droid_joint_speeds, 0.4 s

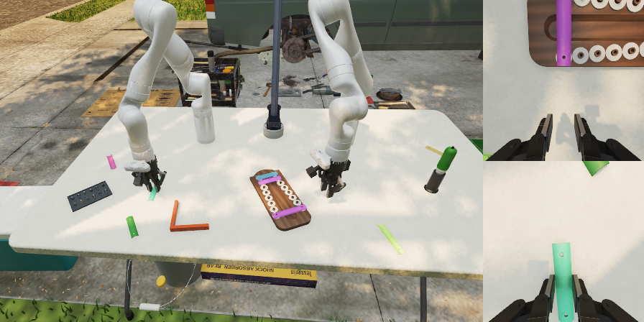R joints -5 39 22 117 -29 29 46, 432 -470 25, 0 0 -100, -4 -100 0, 24. L joints 47 39 43 110 -40 46 -96, 468 185 81, 1 -4 -100, -91 -41 0, 30. Camera 1208 -29 790, -78 -9 -62, -9 100 -3

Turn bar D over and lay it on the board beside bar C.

[0.49, -0.06, 0.09, 0.21, -0.19, -0.09, -0.63, 0.72, 0.00, 0.00, 0.00, 0.00, 0.00, 0.00, 0.00, 0.64]
